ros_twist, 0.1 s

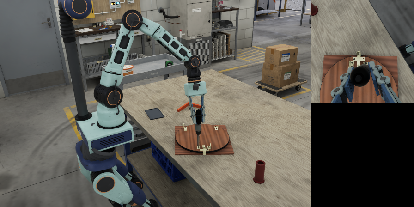R 421 -177 943, -8 -30 -95, -97 24 0, 30. Base. Camera -314 -1274 1635, 38 83 -41, 90 -44 -6

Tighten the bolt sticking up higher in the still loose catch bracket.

twist: {linear: {x: 0.000, y: 0.000, z: 0.000}, angular: {x: 0.00, y: 0.00, z: 0.00}}
gripper: {position: 0.015}
cmd_vel: {linear: {x: 0.000, y: 0.000}, angular: {z: 0.00}}
